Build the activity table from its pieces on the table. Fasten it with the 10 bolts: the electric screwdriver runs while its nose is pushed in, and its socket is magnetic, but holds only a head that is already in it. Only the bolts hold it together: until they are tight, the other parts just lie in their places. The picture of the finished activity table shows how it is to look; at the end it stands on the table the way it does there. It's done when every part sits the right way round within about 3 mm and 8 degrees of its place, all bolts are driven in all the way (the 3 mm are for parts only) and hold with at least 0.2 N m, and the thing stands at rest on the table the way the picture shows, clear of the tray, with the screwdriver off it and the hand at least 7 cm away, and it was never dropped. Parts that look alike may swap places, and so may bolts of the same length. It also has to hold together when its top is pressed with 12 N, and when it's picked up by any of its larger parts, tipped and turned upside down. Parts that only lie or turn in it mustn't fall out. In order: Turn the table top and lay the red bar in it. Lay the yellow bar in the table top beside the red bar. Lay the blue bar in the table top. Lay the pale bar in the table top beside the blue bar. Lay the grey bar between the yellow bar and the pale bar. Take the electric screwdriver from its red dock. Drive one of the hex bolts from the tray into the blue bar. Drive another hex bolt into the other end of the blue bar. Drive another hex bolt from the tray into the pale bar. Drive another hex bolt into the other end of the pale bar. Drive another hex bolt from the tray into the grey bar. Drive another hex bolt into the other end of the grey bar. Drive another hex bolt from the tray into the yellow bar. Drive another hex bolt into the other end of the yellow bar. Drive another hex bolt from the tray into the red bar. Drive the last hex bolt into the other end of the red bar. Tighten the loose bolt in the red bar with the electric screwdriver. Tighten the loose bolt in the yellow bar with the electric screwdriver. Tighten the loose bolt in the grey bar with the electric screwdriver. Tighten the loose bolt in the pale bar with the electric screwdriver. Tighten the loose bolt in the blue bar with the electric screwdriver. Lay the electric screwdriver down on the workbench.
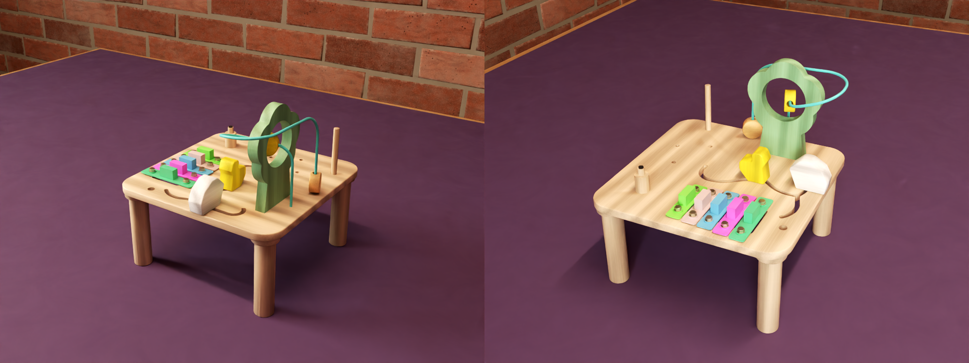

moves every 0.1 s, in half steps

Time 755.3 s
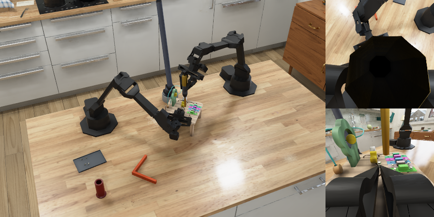C539 R523799617534523591594503465002 L523762613468589468434503575028

L468466494
L477466497
L488466502
L497464507
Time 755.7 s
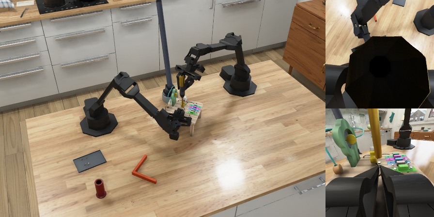C539 R523799617534523591594503465002 L520762612468589467433503574028

L500464508
L500464508493500508500
L500462510
L500458510491500508500
